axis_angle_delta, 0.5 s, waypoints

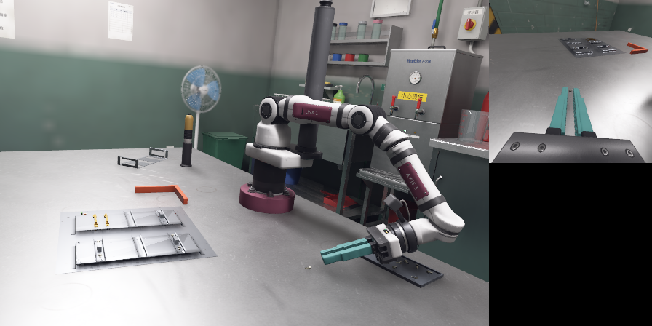R 137 386 33, 76 -52 -38, -57 -82 0, 10. Camera 711 862 376, -57 -79 -22, -82 56 10

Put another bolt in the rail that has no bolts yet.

position: 0.2 -0.2 -1.0; rotation: -0.61 -0.78 0.11 4.5
